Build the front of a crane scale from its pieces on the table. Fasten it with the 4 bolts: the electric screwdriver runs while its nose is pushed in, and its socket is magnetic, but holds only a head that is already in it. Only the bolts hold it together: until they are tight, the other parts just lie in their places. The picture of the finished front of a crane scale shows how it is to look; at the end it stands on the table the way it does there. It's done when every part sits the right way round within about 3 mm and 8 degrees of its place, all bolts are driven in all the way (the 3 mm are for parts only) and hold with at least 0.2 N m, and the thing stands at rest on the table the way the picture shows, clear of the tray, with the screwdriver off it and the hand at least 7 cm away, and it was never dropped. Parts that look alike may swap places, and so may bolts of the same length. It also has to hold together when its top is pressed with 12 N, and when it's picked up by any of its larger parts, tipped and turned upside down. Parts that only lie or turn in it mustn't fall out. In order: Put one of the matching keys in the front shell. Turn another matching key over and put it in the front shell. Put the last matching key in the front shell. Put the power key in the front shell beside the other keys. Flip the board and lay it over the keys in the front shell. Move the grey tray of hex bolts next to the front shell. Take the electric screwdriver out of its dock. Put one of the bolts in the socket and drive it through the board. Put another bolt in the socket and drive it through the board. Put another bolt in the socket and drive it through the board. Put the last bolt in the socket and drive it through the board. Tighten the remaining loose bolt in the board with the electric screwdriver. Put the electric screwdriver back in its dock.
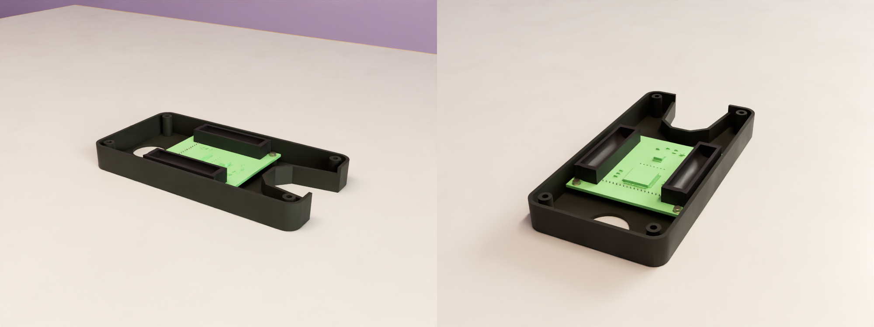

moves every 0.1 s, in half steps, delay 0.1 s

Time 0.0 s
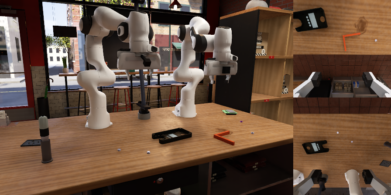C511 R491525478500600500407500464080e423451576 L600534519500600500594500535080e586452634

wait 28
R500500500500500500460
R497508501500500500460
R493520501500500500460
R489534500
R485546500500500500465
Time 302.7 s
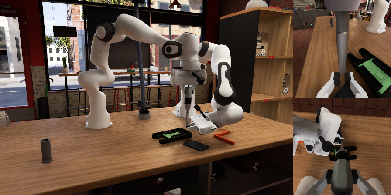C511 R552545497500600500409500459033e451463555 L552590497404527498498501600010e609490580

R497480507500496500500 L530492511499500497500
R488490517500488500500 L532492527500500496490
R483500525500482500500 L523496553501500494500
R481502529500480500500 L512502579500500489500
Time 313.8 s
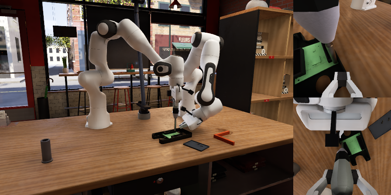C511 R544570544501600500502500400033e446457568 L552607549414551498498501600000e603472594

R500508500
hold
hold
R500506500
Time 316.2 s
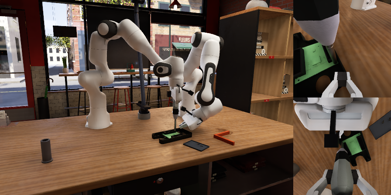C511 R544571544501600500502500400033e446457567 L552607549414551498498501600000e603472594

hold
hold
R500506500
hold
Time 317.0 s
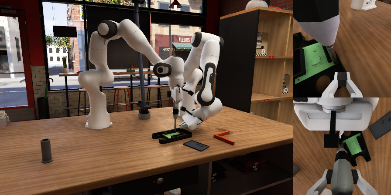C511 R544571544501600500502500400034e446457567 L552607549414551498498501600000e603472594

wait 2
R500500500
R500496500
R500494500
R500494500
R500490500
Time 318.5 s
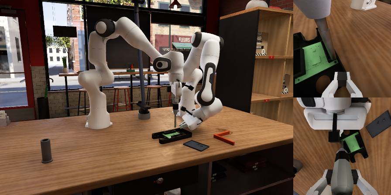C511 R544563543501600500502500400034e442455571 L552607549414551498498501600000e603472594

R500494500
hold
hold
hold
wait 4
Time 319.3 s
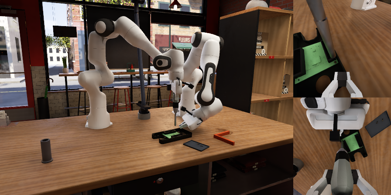C511 R544561544501600500502500400034e442455572 L552607549414551498498501600000e603472594

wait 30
R500496500 L502504501
R500484500 L504494502
R499470497 L508482501
R495456491 L514462497
R488452482 L521452492500500496500
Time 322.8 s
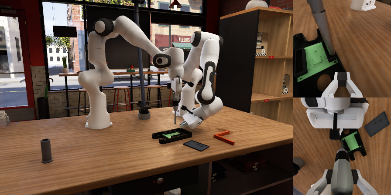C511 R544557543501600500502500400034e440455573 L553605549414551498498501600000e603471595

R473454456 L532450470501500483500
R456462429 L539460445503500468514
R445472415 L538482421503500458510
R444478417 L534508410505498452500
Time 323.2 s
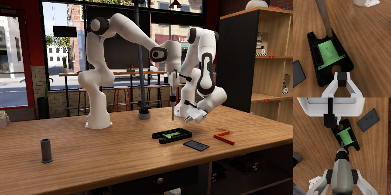C511 R537549532501600500503500400034e435453576 L560596541423564499498500600005e598464604

R445480415 L531522402504496450500
R444480413 L530524400501496448500
R443482415 L527524401499498447500
R442484416 L528524403499498447500
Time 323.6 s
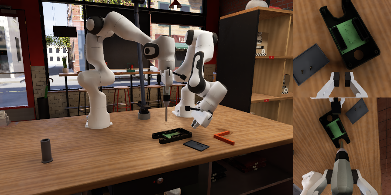C511 R525545515501600500503500400034e431452576 L567600521450587500495497600010e593467598

R443484419498502499500 L526522409500496450500
R443482419 L525518415499496452500
R446480418 L522516433498498460500
R447480414 L518514449498498469500
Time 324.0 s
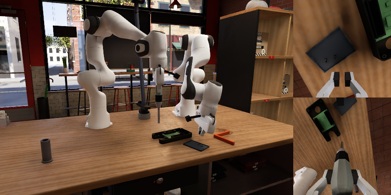C511 R513542497501600500502500400034e429452575 L573604502482598501493498600010e584474589

R449482415 L514510462499498478500
R449484417 L507506473498500484500
R452484425 L509504480498500488500
R455486433 L506504485499500491500
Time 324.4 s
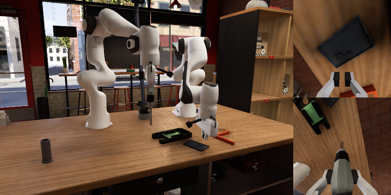C511 R502538480501600500502500400034e429452570 L576605495496600500491499600010e578479585

R466490448 L503504493
R476492459 L501502498499500497500
R484492471
R487492479
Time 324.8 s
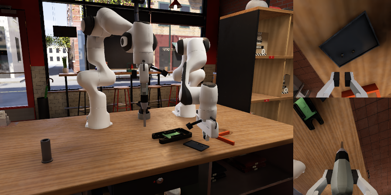C511 R495536469501600500502500400034e429453565 L577606494500600500491500600010e576480584

R494496489
hold
R500498500
hold
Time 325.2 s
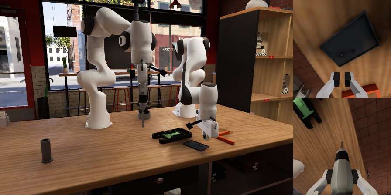C511 R494536467501600500502500400034e429454564 L577606494500600500491500600010e576480584

hold
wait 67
L494504499500502500500
L484510497500506500500
L479518498500508500500
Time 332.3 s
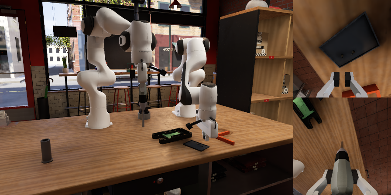C511 R494536467501600500502500400034e429454564 L576606493500600500492500600010e576480584

L481524498500506500500
L489526500500504500500
L494520499
L499514497
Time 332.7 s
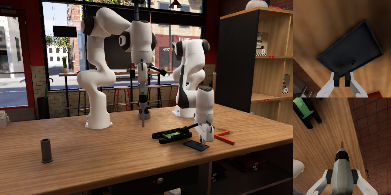C511 R494536467501600500502500400034e429454564 L572611493500600500497500600010e575483582

L500512500
L499510502
L500506500
L500506500
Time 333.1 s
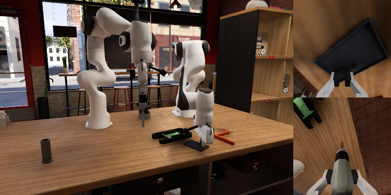C511 R494536467501600500502500400034e429454564 L572613493500600500497500600010e575485581

L500506500
L500506500
L500504500
L500502500
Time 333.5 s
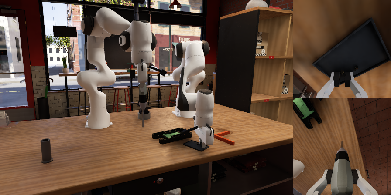C511 R494536467501600500502500400034e429454564 L572614493500600500497500600010e574486580

hold
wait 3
L500500500500500500497e491502501
hold
hold
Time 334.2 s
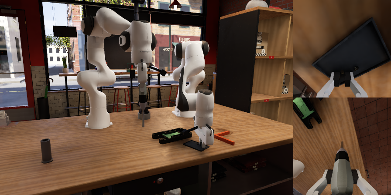C511 R494536467501600500502500400034e429454564 L572615493500600500497500600010e574486580

L502500501500500500497
hold
L500500500
hold
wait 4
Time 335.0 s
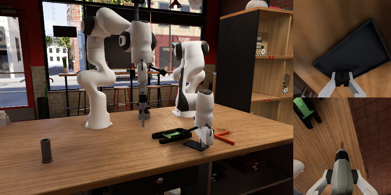C511 R494536467501600500502500400034e429454564 L572615493500600500497500600006e573486580

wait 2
L500498500
L500494500
L500490500
L498488499
L491490501
L481492503
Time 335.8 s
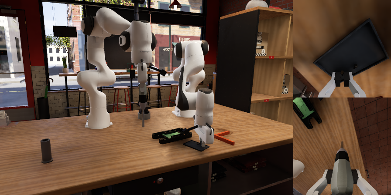C511 R494536467501600500502500400034e429454564 L572613493500600500496500600006e573485581

L481500503
L488508502
L497512501
L498510499
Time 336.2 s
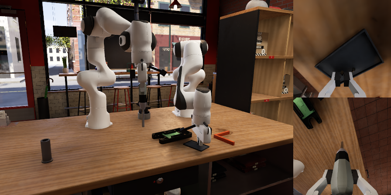C511 R494536467501600500502500400034e429454564 L569613494500600500497500600006e572485581

L500506500
L500506500
hold
hold
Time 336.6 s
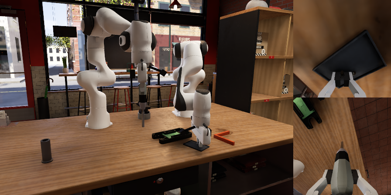C511 R494536467501600500502500400034e429454564 L569614494500600500497500600006e572486580

hold
hold
hold
L500500500500500500506
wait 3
